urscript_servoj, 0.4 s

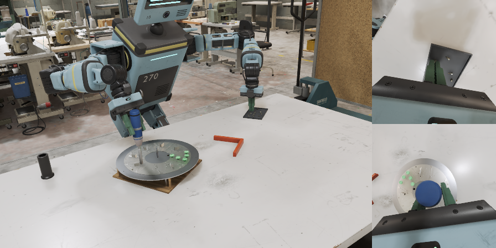R joints 120 75 -80 100 -102 71 -153, 581 -463 187, 51 0 -86, 0 -100 0, 34. L joints 125 57 -113 107 -94 71 166, 487 309 15, 0 0 -100, 91 41 1, 2. Torso joints 350. Base. Camera 1489 -1026 645, -69 60 -39, 67 74 -6
servoj([2.0865, 1.3100, -1.4034, 1.7514, -1.7863, 1.2350, -2.6707]) # right
rq_move(176) # right
servoj([2.1897, 0.9887, -1.9697, 1.8750, -1.6321, 1.2399, 2.8901]) # left
rq_move(251) # left
set_torso([0.350])
set_base([0.000, 0.000, 0.0000])

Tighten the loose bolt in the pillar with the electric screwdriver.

servoj([2.0866, 1.3068, -1.4040, 1.7463, -1.7817, 1.2395, -2.6737]) # right
rq_move(255) # right
servoj([2.1879, 0.9879, -1.9698, 1.8731, -1.6334, 1.2365, 2.8895]) # left
rq_move(255) # left
